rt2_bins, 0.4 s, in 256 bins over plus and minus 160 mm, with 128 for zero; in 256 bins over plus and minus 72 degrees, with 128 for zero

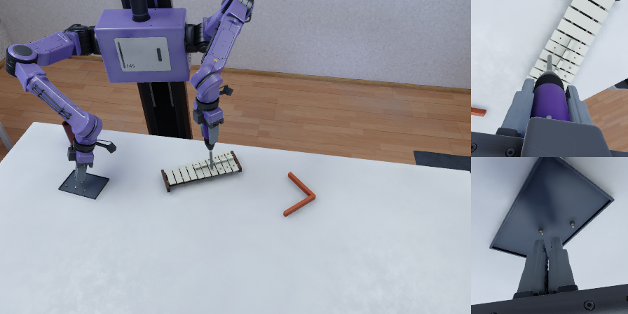R 580 -189 49, 20 -34 -92, 90 43 4, 7. L 555 266 202, 1 -2 -100, -82 -58 0, 37. Base. Camera 1466 341 1040, -70 1 -72, 2 100 -1

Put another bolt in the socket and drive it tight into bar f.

0 129 125 118 127 128 129 232 128 128 128 128 128 128 181 128 128 128
